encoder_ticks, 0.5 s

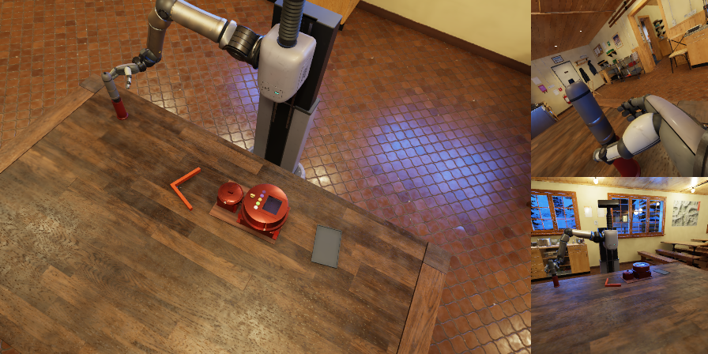R joints 150 68 -63 89 113 -76 -77, 316 -587 145, 91 35 -23, 36 -93 0, 70, tips 13 -2 105, 17 81 105, 3 81 105, -11 80 103. Torso joints 765. Base. Camera 973 336 1168, -50 -17 -85, -48 87 10
3750,2826,1330,3056,3329,1187,1167,70,13,-2,105,17,81,105,3,81,105,-11,80,103,765,0,0,2048

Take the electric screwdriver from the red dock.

3757,2816,1403,3074,3337,1266,1144,70,13,-2,104,18,80,105,3,81,105,-11,80,102,765,0,0,2048
